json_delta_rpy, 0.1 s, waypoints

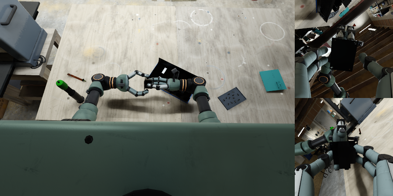R 442 -10 174, 8 99 -7, 70 -11 -70, 36, tips 0 -26 144, 12 27 146, -12 27 146. L 441 14 176, -1 -100 0, 76 -1 65, 63, tips 0 39 145, 12 -40 147, -12 -41 146. Base. Camera 110 1 830, 36 0 -93, 1 -100 0

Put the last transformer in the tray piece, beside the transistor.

{"right": {"position": {"x": 0.0, "y": -0.4, "z": 0.7}, "rotation": {"roll": 0.4, "pitch": 0.1, "yaw": 0.3}, "grip": 0.16, "thumb": {"thumb_x": 0.0, "thumb_y": 32.4, "thumb_z": -14.8}, "index": {"index_x": 0.0, "index_y": -27.1, "index_z": -10.1}, "middle": {"middle_x": 0.0, "middle_y": -28.1, "middle_z": -10.0}}, "left": {"position": {"x": -0.2, "y": 20.0, "z": 0.1}, "rotation": {"roll": 0.3, "pitch": 0.0, "yaw": -0.2}, "thumb": {"thumb_x": 0.0, "thumb_y": 1.1, "thumb_z": 0.0}, "index": {"index_x": 0.0, "index_y": 1.1, "index_z": 0.0}, "middle": {"middle_x": 0.0, "middle_y": 1.3, "middle_z": 0.1}}, "base": {"forward": 0.4, "left": -0.4, "turn_left": 0.0}}
